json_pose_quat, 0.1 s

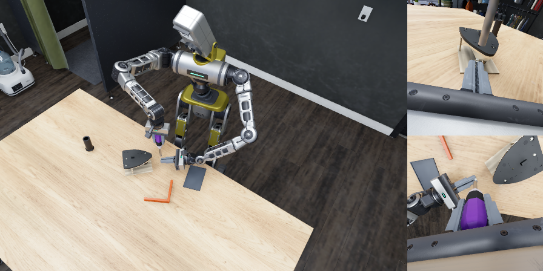R 467 -62 1006, 0 1 -100, 18 -98 -1, 32. L 462 -53 836, 33 -93 -17, -94 -34 0, 3. Base. Camera 1326 431 2222, -62 -19 -76, -35 94 5
{"right": {"position": [0.467, -0.062, 1.006], "rotation": [0.004, -0.996, -0.089, -0.001], "gripper": 0.032}, "left": {"position": [0.462, -0.053, 0.836], "rotation": [0.370, 0.626, -0.441, 0.526], "gripper": 0.003}, "base": [0.000, 0.000, 0.000]}

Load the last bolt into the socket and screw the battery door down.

{"right": {"position": [0.467, -0.062, 1.000], "rotation": [0.004, -0.996, -0.090, -0.002], "gripper": 0.000}, "left": {"position": [0.462, -0.053, 0.837], "gripper": 0.005}}
